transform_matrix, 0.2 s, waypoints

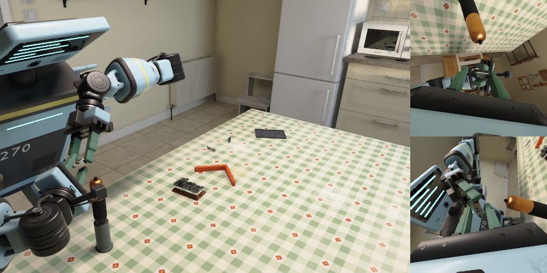R 484 -77 1040, -64 76 6, 33 35 -88, 30. L 473 -59 1044, 47 -62 -62, 87 22 43, 49. Base. Camera 1113 -455 1429, -52 74 -41, 81 59 3
right matrix: 0.692 0.329 -0.643 0.484 0.543 0.350 0.764 -0.077 0.476 -0.877 0.064 1.040; gripper: 0.030
left matrix: 0.132 0.873 0.470 0.473 0.749 0.223 -0.624 -0.059 -0.649 0.434 -0.624 1.044; gripper: 0.049
base: 0.000 0.000 0.000

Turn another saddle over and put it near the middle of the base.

right matrix: 0.692 0.328 -0.643 0.489 0.543 0.350 0.763 -0.082 0.475 -0.877 0.064 1.040
left matrix: 0.132 0.873 0.470 0.473 0.749 0.223 -0.624 -0.059 -0.650 0.434 -0.624 1.044; gripper: 0.042
